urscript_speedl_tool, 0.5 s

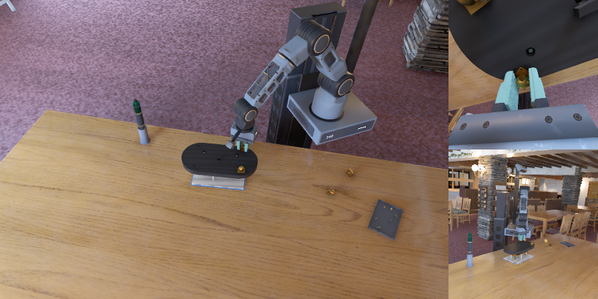R 90 958 912, 2 100 0, -92 2 39, 20. Base. Camera 1088, 1 73 68, 100 -1 0

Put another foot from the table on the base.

speedl(in_tool([0.000, 0.000, 0.011, 0.00, 0.00, 0.00]), a=5)
rq_move(209)
set_base([0.000, 0.000, 0.000])
